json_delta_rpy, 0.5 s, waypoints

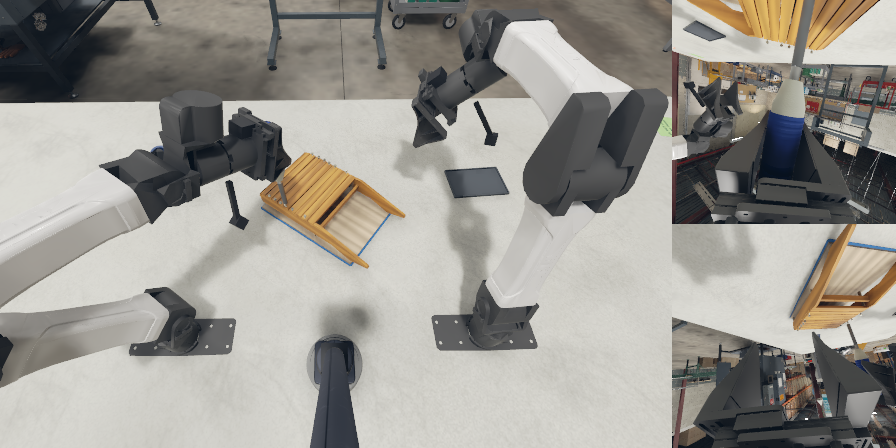R 448 -198 937, 19 62 -76, -96 29 -1, 70. L 339 101 970, 75 -55 -37, 60 80 1, 37. Camera -90 -1 1392, 55 -1 -84, -2 -100 0

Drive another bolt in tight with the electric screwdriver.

{"right": {"position": {"x": -0.2, "y": 0.2, "z": 0.0}}, "left": {"position": {"x": -0.4, "y": 1.3, "z": -1.7}, "rotation": {"roll": 0.4, "pitch": 0.3, "yaw": 0.0}, "grip": 0.36}}
